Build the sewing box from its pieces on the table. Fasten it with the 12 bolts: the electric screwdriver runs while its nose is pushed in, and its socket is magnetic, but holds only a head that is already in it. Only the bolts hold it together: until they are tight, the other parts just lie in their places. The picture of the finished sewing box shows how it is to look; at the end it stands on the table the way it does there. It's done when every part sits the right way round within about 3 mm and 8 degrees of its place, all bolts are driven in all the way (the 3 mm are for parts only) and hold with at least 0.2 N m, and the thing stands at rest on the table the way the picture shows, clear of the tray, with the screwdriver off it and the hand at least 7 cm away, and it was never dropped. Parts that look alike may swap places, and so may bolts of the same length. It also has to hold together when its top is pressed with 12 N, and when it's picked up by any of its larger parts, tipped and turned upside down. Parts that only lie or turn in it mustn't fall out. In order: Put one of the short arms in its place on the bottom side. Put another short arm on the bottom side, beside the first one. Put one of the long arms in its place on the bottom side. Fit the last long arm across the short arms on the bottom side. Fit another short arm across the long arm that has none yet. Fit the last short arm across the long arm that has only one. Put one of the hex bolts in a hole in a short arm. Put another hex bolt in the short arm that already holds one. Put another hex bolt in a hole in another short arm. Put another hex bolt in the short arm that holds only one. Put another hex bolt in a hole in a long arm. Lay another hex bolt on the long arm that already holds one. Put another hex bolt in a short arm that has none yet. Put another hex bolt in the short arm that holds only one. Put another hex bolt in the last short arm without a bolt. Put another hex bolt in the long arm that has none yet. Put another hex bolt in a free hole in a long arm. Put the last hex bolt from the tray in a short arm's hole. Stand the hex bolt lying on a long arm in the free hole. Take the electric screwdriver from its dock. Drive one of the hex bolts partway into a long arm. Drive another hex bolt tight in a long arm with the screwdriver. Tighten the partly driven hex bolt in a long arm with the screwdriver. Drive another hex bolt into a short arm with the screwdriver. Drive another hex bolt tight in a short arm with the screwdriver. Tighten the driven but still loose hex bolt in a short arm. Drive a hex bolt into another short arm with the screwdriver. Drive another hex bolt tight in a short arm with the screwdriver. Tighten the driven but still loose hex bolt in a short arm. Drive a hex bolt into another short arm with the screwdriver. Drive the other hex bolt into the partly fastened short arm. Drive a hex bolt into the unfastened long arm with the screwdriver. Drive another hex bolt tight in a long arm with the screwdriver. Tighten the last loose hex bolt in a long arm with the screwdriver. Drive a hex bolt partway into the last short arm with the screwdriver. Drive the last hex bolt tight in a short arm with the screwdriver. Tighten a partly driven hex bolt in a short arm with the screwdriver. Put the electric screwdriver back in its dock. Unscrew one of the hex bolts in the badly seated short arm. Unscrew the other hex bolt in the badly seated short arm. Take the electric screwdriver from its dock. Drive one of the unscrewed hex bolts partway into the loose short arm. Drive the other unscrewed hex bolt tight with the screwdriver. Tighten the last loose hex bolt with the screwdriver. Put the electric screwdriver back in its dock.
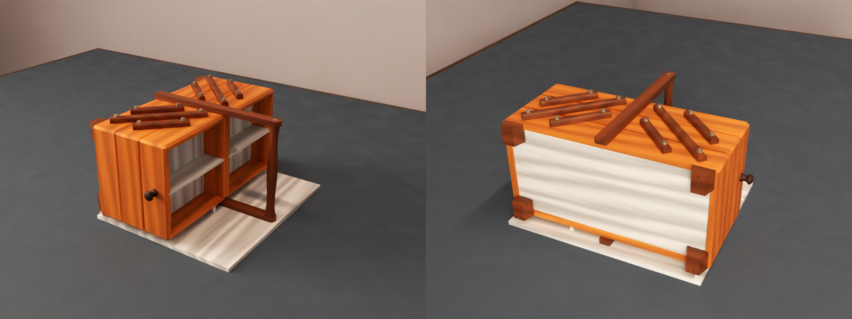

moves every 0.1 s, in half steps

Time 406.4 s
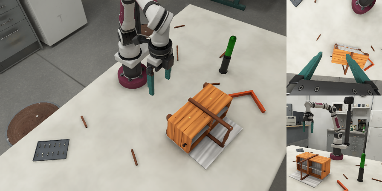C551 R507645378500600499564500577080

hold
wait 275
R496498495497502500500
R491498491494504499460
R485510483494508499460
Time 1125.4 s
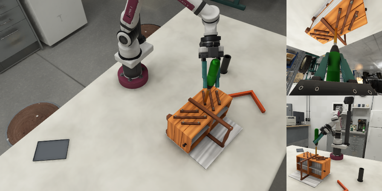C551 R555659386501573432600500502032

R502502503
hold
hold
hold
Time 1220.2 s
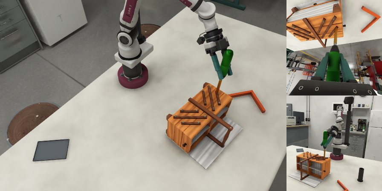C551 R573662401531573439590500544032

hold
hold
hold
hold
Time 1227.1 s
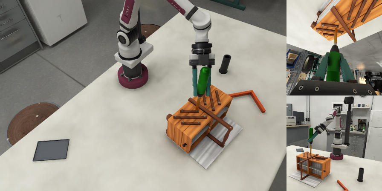C551 R545659376499573431600500498032

R500506500
hold
R500502503
R501502502
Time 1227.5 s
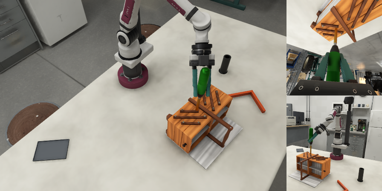C551 R545659376499573431600500499032

R501502502
hold
hold
hold
hold
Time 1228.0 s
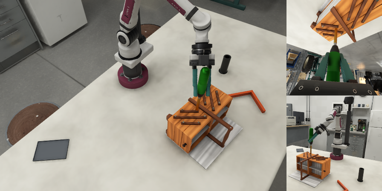C551 R545659376499573431600500498032

hold
hold
hold
hold
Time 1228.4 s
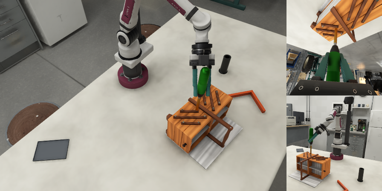C551 R545659376499573431600500498032

hold
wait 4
R501502502
hold
hold
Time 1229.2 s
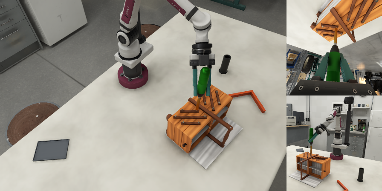C551 R545659377499573432600500498032

hold
hold
hold
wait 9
R499504498
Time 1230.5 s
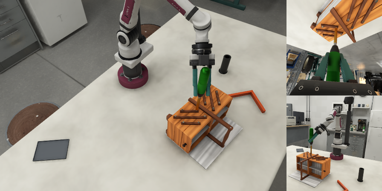C551 R545659377499573432600500498032

R499508498
R499508496
R499508496
hold
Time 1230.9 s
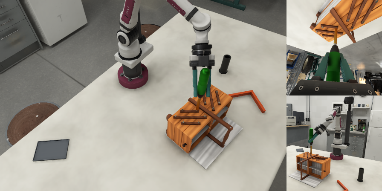C551 R545660376499573432600500499032

R499508498
hold
hold
hold
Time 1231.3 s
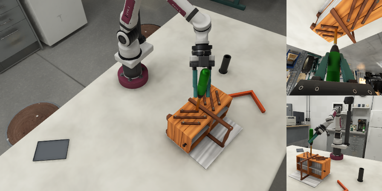C551 R545661376499573432600500499032

hold
hold
hold
hold
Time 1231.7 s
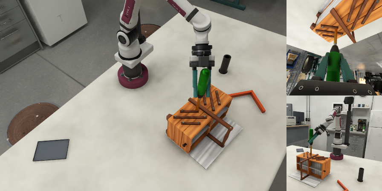C551 R545661376499573432600500499032

hold
hold
hold
hold
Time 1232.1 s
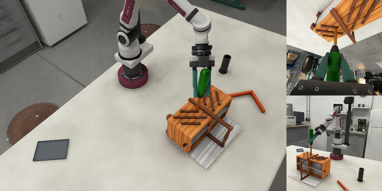C551 R545661376499573432600500499032

R499504498
hold
R500504500
hold
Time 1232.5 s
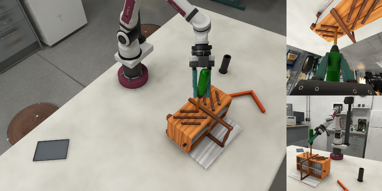C551 R545661377499573432600500499032

hold
R499504498
hold
hold
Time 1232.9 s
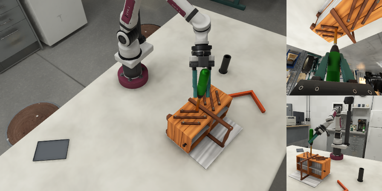C551 R545661377499573432600500499032

hold
hold
hold
hold
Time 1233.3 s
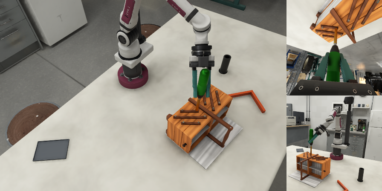C551 R545661377499573432600500499032

hold
hold
hold
hold
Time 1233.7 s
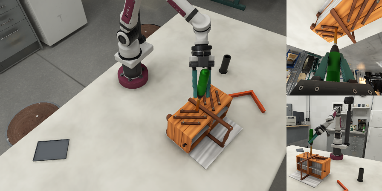C551 R545661377499573432600500499032

hold
hold
hold
hold
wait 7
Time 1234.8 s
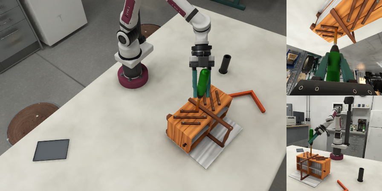C551 R545661377499573432600500499032

hold
hold
hold
hold
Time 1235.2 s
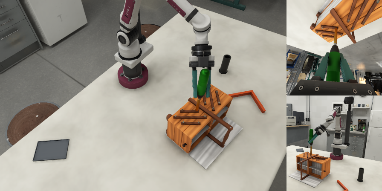C551 R545661377499573432600500499032

hold
hold
hold
hold
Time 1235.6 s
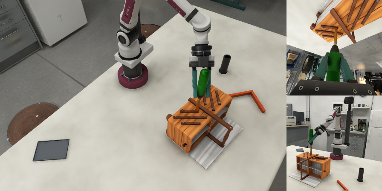C551 R545661377499573432600500499032

hold
hold
hold
hold
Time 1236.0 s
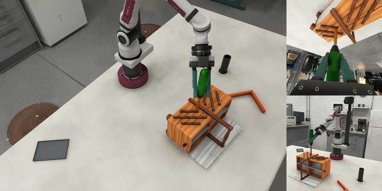C551 R545661377499573432600500499032

hold
hold
hold
hold
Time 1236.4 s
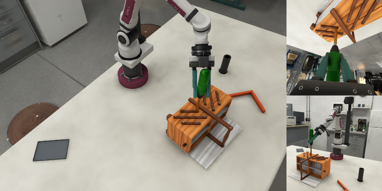C551 R545661377499573432600500499032

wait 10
R499500498
R499494498
R499490498
R500488500
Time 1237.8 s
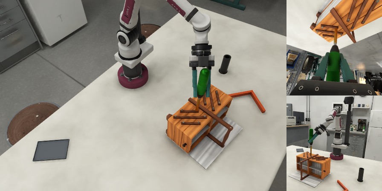C551 R545660376499573432600500499032

R500486500
R500488500
R496486501500502500500
R482486503500506500500
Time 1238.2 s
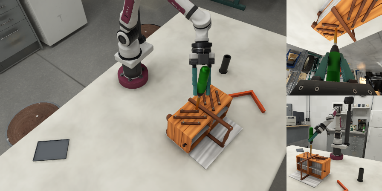C551 R544657376498573432600500497032

R465488506500514500500
R451492504500520500500
R442494502500522500500
R451498504498520501500
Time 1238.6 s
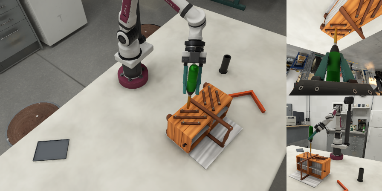C551 R534656377490573432599499484032

R466502505500514503500
R481502504501508502500
R491500501
hold
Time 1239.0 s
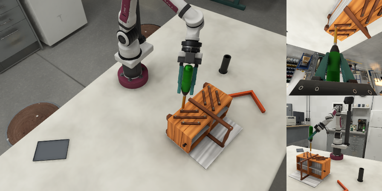C551 R530657378486573433598500479032

hold
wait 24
R500502500
R496508498
R495510496
